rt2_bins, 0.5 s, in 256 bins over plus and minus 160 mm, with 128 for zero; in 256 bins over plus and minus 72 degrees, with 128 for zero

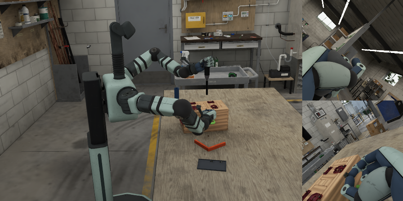R 532 -103 210, 0 100 -9, 100 0 0, 0, tips 15 34 89, 16 46 91, 6 37 53, -8 36 47. L 559 -112 506, 14 -94 31, -95 -21 -23, 0, tips 32 -54 86, 17 -30 64, 5 -28 61, -8 -26 55. Base. Camera -135 -1635 892, 20 92 -34, 97 -23 -5

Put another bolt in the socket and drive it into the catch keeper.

0 140 156 126 152 128 128 255 128 128 128 128 128 128 128 128 128 128 128 128 128 128 128 128 128 128 255 128 128 128 128 128 128 128 128 128 128 128 128 128 128 128
